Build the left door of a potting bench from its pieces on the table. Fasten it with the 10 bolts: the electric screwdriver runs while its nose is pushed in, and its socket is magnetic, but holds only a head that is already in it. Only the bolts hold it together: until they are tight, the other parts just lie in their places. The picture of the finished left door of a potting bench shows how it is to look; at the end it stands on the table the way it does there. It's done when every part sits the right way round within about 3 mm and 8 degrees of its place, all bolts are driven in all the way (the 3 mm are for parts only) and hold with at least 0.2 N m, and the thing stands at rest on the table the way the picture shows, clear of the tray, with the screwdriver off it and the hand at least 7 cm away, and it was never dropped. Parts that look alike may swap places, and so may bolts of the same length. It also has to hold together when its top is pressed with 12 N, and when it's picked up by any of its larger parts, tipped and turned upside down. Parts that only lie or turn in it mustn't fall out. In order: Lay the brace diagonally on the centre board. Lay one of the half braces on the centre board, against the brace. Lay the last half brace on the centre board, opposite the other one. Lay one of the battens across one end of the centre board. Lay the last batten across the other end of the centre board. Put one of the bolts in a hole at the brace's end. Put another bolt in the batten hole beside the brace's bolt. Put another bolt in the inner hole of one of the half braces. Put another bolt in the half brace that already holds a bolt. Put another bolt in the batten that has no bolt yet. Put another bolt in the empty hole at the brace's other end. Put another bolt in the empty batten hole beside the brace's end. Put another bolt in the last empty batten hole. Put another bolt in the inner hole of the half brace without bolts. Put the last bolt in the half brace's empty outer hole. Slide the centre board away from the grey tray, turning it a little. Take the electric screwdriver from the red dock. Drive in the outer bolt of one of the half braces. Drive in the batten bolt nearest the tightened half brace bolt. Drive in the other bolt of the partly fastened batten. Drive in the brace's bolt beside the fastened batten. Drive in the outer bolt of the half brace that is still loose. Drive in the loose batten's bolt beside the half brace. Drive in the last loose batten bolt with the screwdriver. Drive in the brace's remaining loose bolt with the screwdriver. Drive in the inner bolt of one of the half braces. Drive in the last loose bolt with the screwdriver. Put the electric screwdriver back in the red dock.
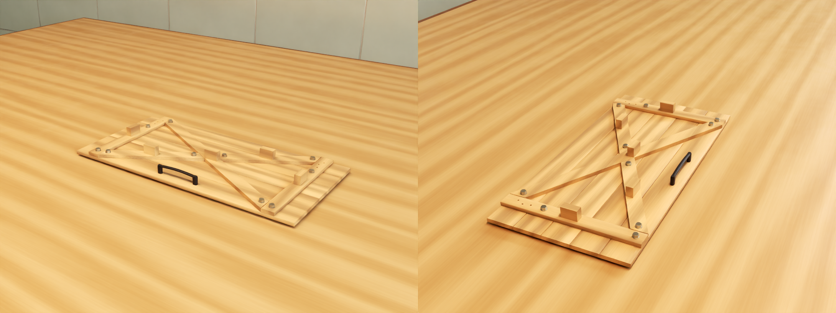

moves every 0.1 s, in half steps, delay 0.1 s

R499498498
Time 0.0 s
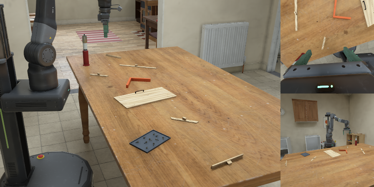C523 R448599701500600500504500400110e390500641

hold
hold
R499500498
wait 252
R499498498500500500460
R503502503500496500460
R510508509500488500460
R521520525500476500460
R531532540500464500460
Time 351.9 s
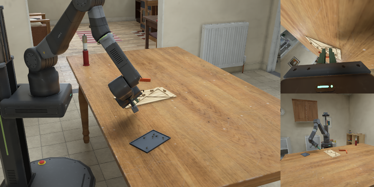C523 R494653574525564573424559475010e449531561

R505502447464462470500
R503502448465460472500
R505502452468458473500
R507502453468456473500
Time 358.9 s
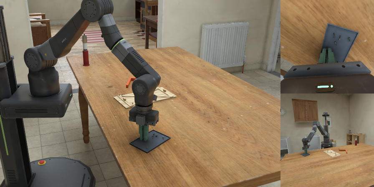C523 R504667515501600499592499460006e457541559

R499476504500498500500
R502466512498496501500
R503462528494494506500
R503460552489490512500
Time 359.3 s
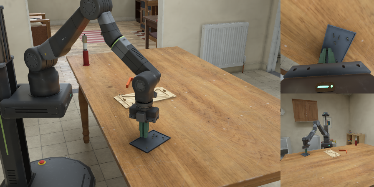C523 R505663516501600498592498462006e456538561

R502466573483486518500
R501474589477482520500
R504480598475480521500
R508482603473478520500
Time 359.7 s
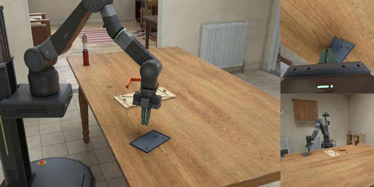C523 R505656530490599486595506471006e457533574

R510482602472476518500
R508482599471474514500
R508482597470474510500
R509486601468474507500
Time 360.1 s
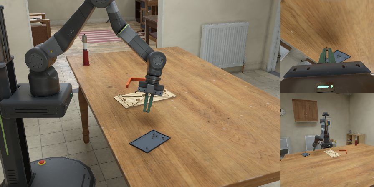C523 R507653549482593467598513484006e459531593

R511486602470474504500
R513484599471472501500
R515484594472470497500
R517490593473470494500
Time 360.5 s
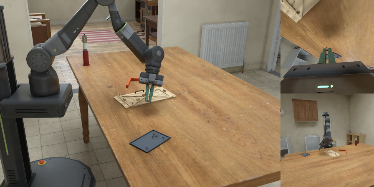C523 R510649573489580441599516502006e459532612

R519496593475470494500
R521498592476468491500
R523498592477468489500
R520498590479468488500
